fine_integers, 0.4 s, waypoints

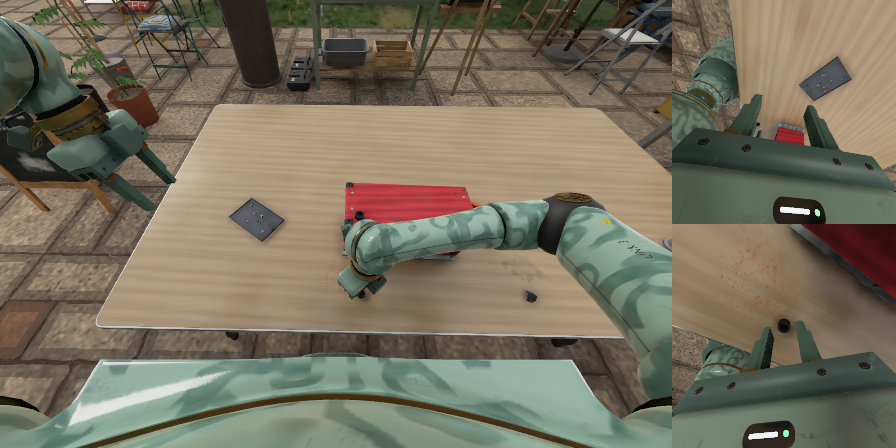R 311 -60 47, 0 0 -100, 63 -78 0, 32. L 417 328 273, -9 -22 -97, 100 -6 -8, 60. Base. Head 0 57. Camera 142 0 584, 54 0 -84, 0 -100 0
31148,-5995,4679,-29567,-10508,56,3199,41678,32782,27304,21932,20897,-3325,5955,0,0,0,5,9963

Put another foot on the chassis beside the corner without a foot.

30348,-6121,1598,-29562,-10511,25,3199,41656,32790,27308,21933,20898,-3320,5955,-10,15,-3,9,9962
